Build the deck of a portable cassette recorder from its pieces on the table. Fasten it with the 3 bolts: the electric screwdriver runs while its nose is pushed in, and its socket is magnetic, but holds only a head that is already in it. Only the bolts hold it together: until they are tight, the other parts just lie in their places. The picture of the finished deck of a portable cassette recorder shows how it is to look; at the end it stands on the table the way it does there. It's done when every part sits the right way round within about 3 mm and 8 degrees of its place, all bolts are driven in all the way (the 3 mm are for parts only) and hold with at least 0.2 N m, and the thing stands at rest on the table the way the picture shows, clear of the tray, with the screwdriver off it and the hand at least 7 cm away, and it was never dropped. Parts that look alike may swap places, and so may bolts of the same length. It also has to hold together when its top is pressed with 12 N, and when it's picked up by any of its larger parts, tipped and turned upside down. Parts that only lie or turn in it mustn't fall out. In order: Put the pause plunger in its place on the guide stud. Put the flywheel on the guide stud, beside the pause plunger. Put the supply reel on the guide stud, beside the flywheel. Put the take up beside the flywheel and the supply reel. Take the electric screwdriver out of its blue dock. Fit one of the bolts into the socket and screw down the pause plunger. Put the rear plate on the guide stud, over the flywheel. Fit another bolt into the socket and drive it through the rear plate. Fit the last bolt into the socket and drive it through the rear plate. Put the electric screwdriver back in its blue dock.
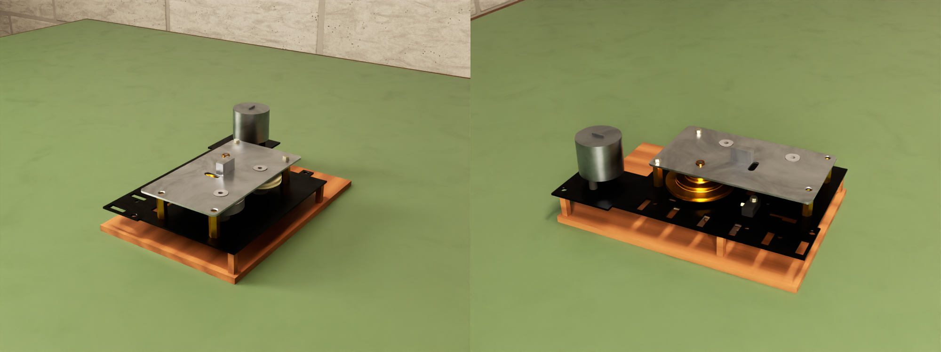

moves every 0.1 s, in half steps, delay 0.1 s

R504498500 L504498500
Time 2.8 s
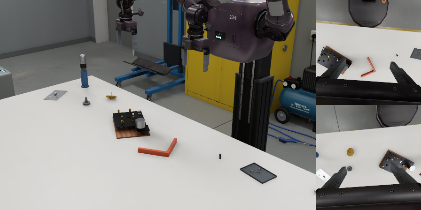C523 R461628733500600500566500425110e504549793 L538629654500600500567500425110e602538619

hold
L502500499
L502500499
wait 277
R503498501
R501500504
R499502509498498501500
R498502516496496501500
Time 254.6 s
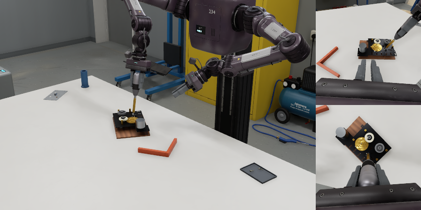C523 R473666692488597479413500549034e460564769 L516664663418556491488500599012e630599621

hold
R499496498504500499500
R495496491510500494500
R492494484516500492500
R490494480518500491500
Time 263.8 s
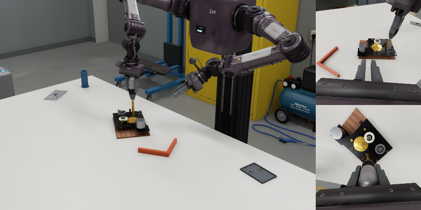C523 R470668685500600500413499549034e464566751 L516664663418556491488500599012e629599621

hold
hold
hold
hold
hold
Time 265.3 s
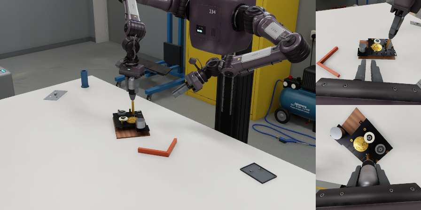C523 R470668685500600501413500549034e464566751 L516664663418556491488500599012e629599621

Re469604525
hold
R498512505
hold
hold
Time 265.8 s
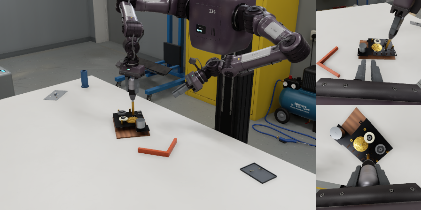C523 R470669685500600500413500549034e460578754 L516664663418556491488500599012e629599621

R501512502
R501512502
hold
R501514502
hold
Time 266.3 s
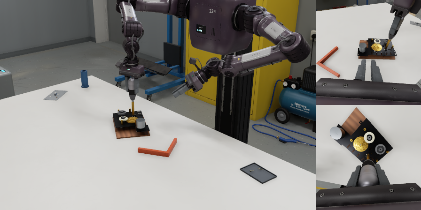C523 R470669685500600500413500549034e460578754 L516664663418556491488500599012e629599621

hold
R501512504
hold
hold
hold
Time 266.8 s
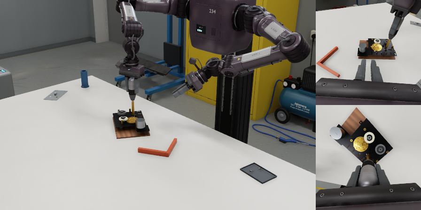C523 R470669685500600500413500549034e460578754 L516664663418556491488500599012e629599621

Re496532501
hold
hold
R501514502
hold
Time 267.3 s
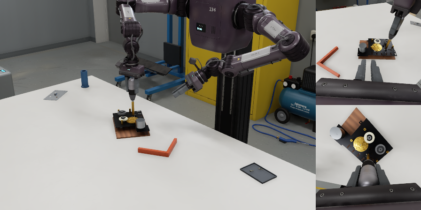C523 R470669685500600500413500549034e460582755 L516664663418556491488500599012e628598621

hold
hold
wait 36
L500500500502498499526
R501510504 L496502495506496498500
R501508504e502494499 L493504488512492493500
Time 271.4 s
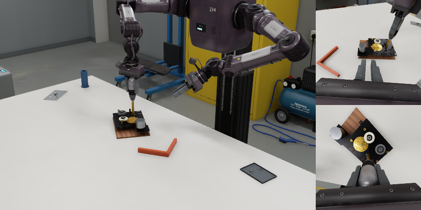C523 R470669685500600500413500549034e460582755 L516664663418557490487498599012e628597621

R501502502 L490506478525484486500
R501498502e503486497 L488510468534474483500
R501494504 L485514456540466476500
R501490504e502482499 L483516451543460473500
R501480504e505470496 L484514446543456473500
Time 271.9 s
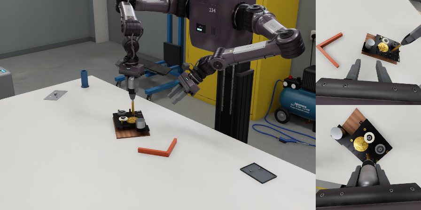C523 R470668685500600500413500549034e460577755 L512668652433573492459472587038e621593619

R501466502e509458495 L484514448541452472500
R503454503e510448494 L484512448538450470500
R505444502500502500500e515440494 L484512448534450470500
R510440498500506500500e519438493 L483514449529448470500
R519442495500512500500e520450490 L483514449527446470500
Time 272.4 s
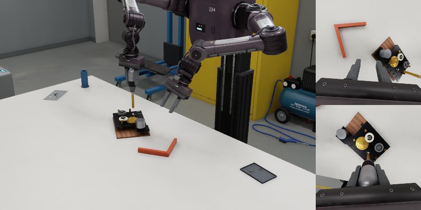C523 R470655685500600500414500551034e463562755 L507672637459591495418465545038e603590617

R535452485500522500500e522458479 L480512448525444471500
R553468477500532500500 L481512450521444471500
R567480468500544500500e523490455 L483510449516444470500
R574492463500548500500e531488447 L483514449512446470500
R566496466500544500500 L481522451507452474500e401490538
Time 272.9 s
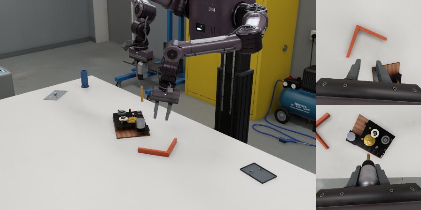C523 R487648676500600500438500579034e469555746 L500677621491600500401491485038e581591622

R551496476500536500500 L483530455505462479500e407484542
R532498488498524501500e510508477 L482536458501476487500
R518498497499512498500 L485536465498486494500
R508494499 L489528476497494499500
R505498502500500500500 L498522488
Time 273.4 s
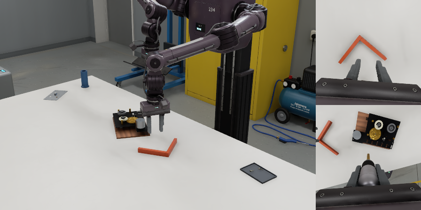C523 R493648672500600500452500588034e472556741 L496685612500600500405500469038e563591631

R503496501 L500508496
hold
hold
hold
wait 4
B500493496
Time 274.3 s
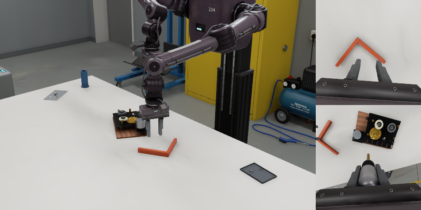C523 R493648672500600500451500587034e472556741 L496686611500600500405500469038e563592632

B501480488
B502466480
B503455473
B503448469
B502445467
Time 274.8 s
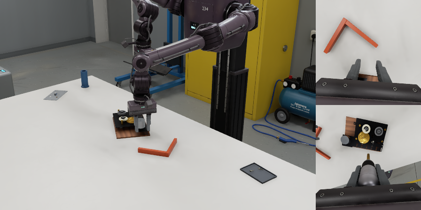C523 R477648690500600500458500591034e458556765 L475687629500600500403500476038e539592648

B502447468
B502455473
B502465479
B501478486
B501491493
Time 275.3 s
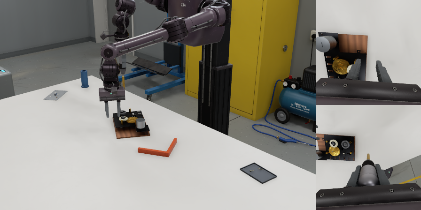C523 R454648721500600499467501594034e445556792 L446686660500600499401500486038e516592668

B502491494
B506479487
B509464478
B511453470
B512447466
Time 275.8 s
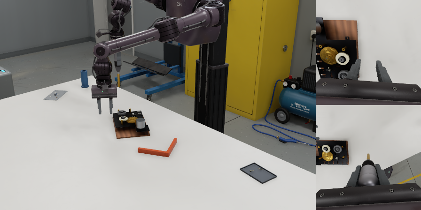C523 R444648732499600501472499596034e436556810 L433687672499600501400499491038e498592682

B513446466
B512450469
B510459475
B507471482
B503486490
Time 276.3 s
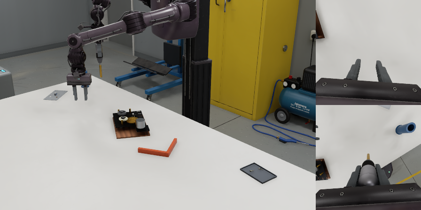C523 R420648768500600499484501599034e423556840 L401686709500600499400500503038e471592707

B502493494
B506487490
B513473482
B518460473
B522451467
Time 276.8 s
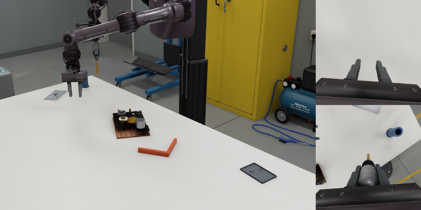C523 R412647778499600501488499599034e416556856 L391686721499600501400499508038e456592720

B523447464
R505496502 B522449466
B519456470
B515466477
B509479485
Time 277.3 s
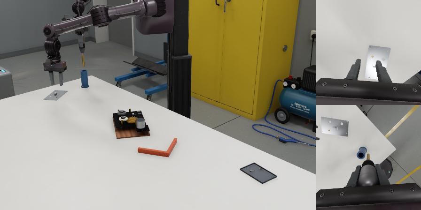C523 R387648818500600499501501600034e403556889 L359686764500600499402500520038e427592749

hold
hold
hold
hold
hold
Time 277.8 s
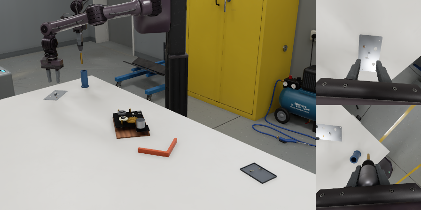C523 R386648821500600500503500600034e403556891 L357686767500600500402500522038e425592751

hold
hold
hold
hold
hold
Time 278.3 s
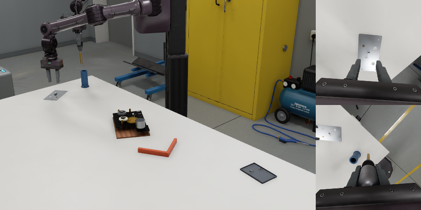C523 R386648822500600500503500600034e402556892 L356687768500600500402500522038e424592751

hold
hold
hold
hold
hold
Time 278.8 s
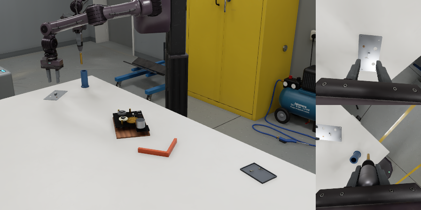C523 R386648822500600500503500600034e402556892 L356687768500600500402500522038e424592751

L504506500
L506514498
L507524495
L509532495500498500500
L510530494
